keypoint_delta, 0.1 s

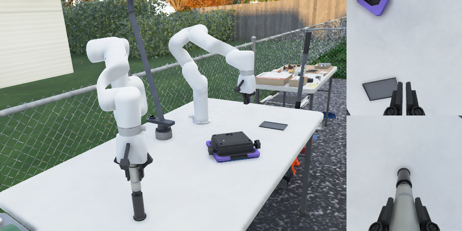R -167 496 873, -1 100 -1, -99 -1 12, 34. L 398 488 1629, 0 100 0, -68 0 73, 5. Camera 677, -2 32 95, 100 7 0

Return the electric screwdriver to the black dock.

R500500500524500497476500503 L500500500497500503503500497
